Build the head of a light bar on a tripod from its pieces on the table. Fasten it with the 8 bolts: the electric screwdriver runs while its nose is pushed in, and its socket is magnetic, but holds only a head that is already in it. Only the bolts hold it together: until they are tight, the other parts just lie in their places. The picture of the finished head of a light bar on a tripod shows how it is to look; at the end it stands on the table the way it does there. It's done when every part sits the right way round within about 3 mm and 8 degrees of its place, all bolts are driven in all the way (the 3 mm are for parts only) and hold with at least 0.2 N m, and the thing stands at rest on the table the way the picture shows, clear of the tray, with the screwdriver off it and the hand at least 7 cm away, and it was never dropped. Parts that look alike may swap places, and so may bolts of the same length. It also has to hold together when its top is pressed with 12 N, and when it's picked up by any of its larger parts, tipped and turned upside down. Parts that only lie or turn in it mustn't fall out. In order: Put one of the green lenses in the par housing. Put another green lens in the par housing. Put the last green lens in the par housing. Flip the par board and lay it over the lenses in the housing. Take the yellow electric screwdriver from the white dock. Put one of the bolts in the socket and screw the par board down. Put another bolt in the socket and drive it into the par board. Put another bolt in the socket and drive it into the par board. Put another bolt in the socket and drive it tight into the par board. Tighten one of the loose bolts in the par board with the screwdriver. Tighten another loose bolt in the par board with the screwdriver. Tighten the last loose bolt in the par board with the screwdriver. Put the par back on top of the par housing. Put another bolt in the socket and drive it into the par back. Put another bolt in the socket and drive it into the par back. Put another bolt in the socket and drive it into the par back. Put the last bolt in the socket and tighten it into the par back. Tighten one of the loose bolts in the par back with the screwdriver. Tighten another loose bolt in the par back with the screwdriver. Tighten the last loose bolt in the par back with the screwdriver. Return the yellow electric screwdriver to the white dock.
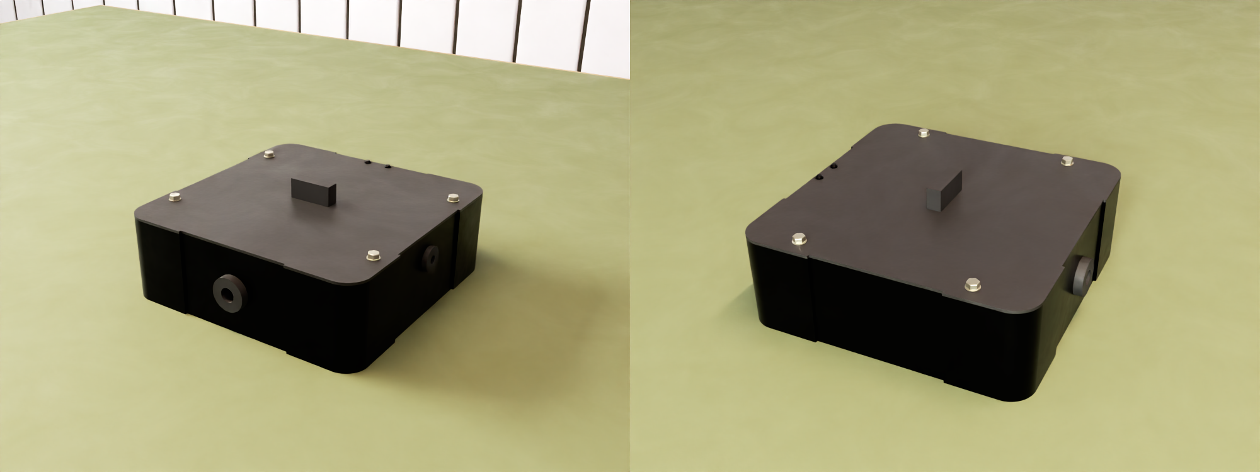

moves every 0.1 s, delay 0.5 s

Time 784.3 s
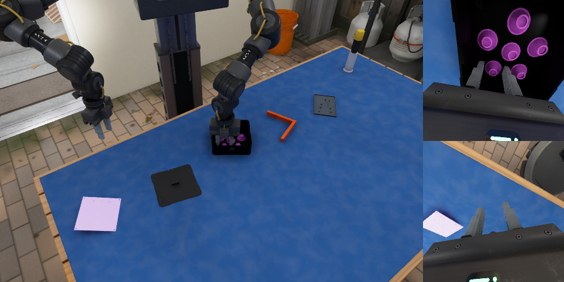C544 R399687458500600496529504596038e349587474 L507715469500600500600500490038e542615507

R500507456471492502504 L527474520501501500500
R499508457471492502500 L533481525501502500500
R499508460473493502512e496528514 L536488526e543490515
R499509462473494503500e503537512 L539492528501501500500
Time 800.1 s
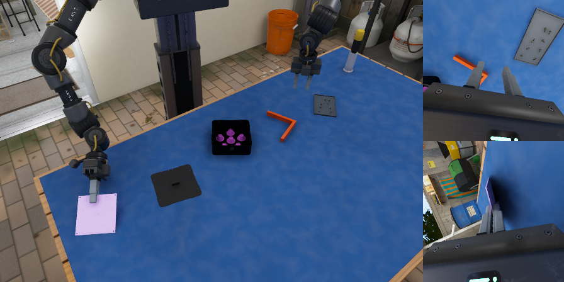C544 R399707399506542409497591542002e363625482 L588687525500600500598500481038e619589568

R521475513502500485500 L473490481493517504497
R530476519504500479500 L466486475491523504500
R536479524505499474500 L461484471488527504493
R541483526506499471500e495500505 L459483469486529503500
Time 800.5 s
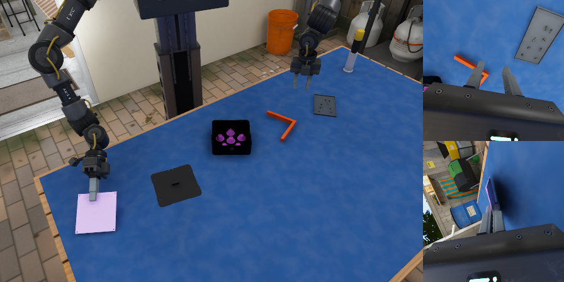C544 R400703399507543410499590543002e360622481 L587686524499600499597501477038e619589568

R546485528507499469500 L458484469486530503500
R548488530508499468500 L458484468485530502500
R548490531509499467500e505512504 L458484468484529501490
R548490531510499467500 L458482468482528499500
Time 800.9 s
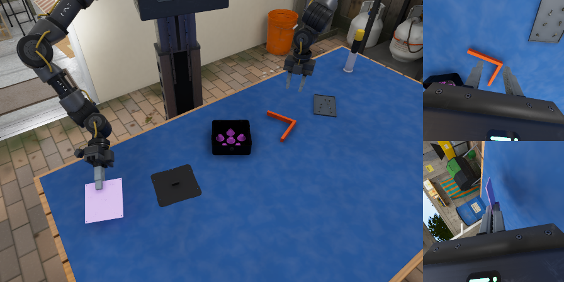C544 R412693407520543412525585547002e354618482 L573681514491599487584501446041e618588563

R548489530511498468500 L458481469482527498500e491502481
R547489530512498469500 L458480470481527497500
R548489531513498469500 L457479469480527496497
R546490532513497469500e514521504 L457481470480526495507e488507478
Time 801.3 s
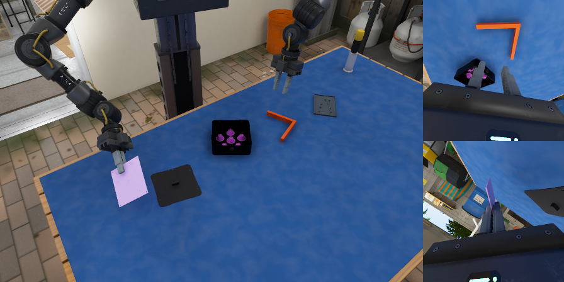C544 R429688418537540416554563555002e354621484 L557675502481595474559490420030e615589556

R546488532513496469500 L455481469479525494500
R548487532514495470500 L454480469478524493500
R548486530515495471500e524521505 L456480470478523493497e483509478
R547486530515495471500 L459485471479521492500
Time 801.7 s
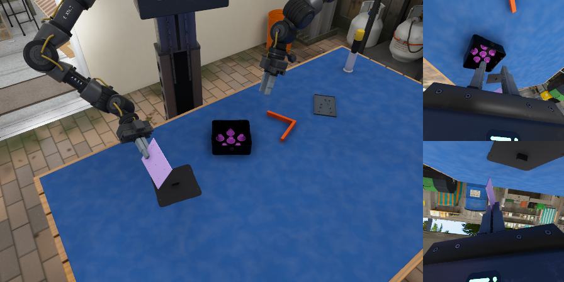C544 R449683430556532423574523563002e359627486 L540667489471587460523465409027e610591547

R542487529514495474500 L464491472481517493500
R536490526512495478500 L468498473485512494500
R527491519509495483500e518511505 L475504476489508496500
R517495513506496489500 L483509481494504498500
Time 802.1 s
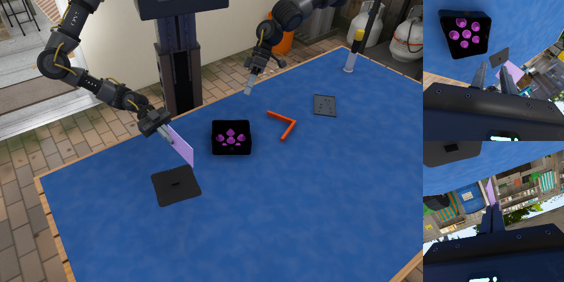C544 R469678443571519432570477567002e367636488 L521659476462576447487439422028e604594537

R511496507504498494500 L489511487498502499500
R505499504 L494510492
L497506496
R500500501
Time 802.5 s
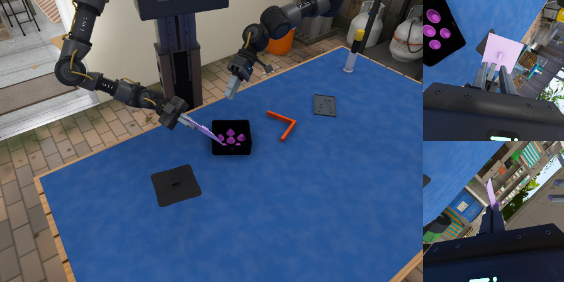C544 R486673454579504439552442563002e376644492 L506656465456566439465425444025e595600530

hold
L500500500
hold
hold
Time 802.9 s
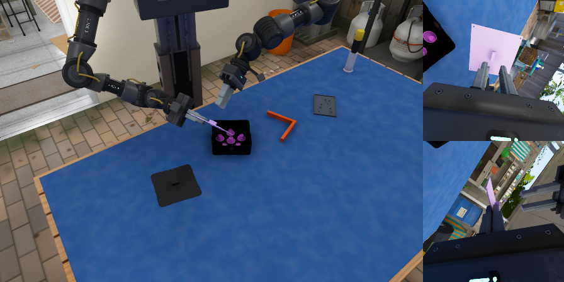C544 R489672457581501442545435562002e378645492 L502660460455565438462424448025e592603527

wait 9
L499501499
L498504497
L495507493
L493512489e490505492
L491514486
L491514485500499500500
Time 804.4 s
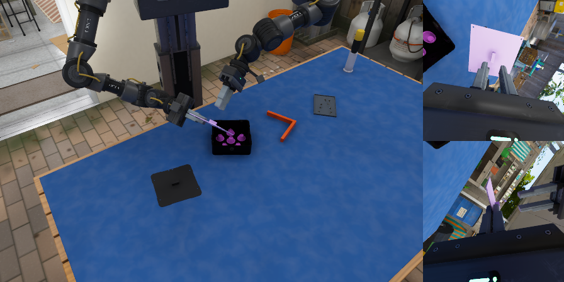C544 R489672457581501442545436562002e378645492 L501660459455565438462424448025e591604527

L492513487501499500500
L494510492
L496506496
L498504498
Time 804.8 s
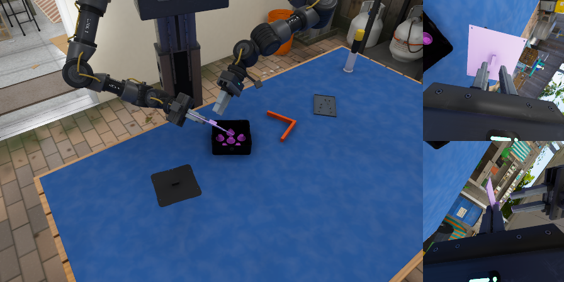C544 R490672457581501442545436562002e377645492 L498665454455565438462424448025e587606524

L499502498
hold
hold
L500499501500500500475
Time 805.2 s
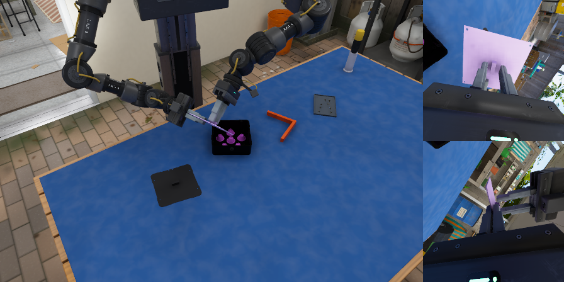C544 R489672457581501442545436562002e377645492 L496669451455565439463424447025e583609522

hold
L500500500
hold
hold
hold
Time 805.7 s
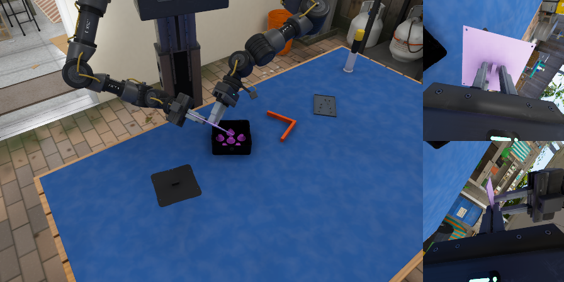C544 R489672457581501442545436562002e377645492 L496669451455565439463424447025e583609522

hold
hold
hold
hold
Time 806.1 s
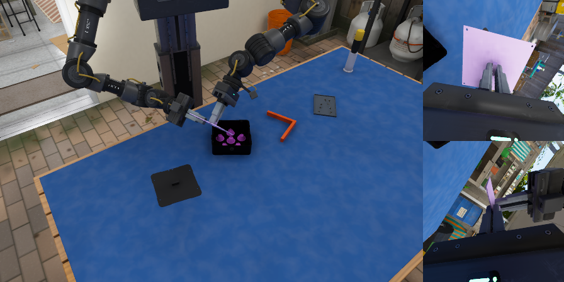C544 R489672457581501442545436562002e377645492 L496669451455565439463424447006e583609522

hold
hold
R500500500500500499514
hold
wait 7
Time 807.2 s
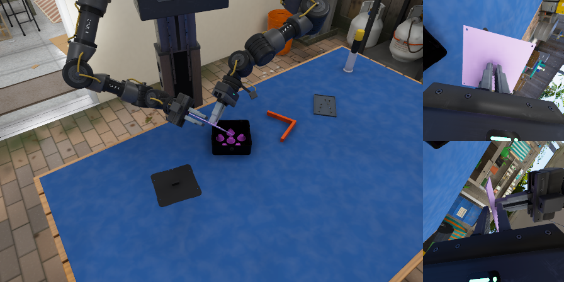C544 R489672457581500442545435562016e378645492 L496670451455565439463424447006e582609522

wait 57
R499500501
R494500505
R487500510
R479500515
R475500517e479495508
R477500515
R484499511
R492499507
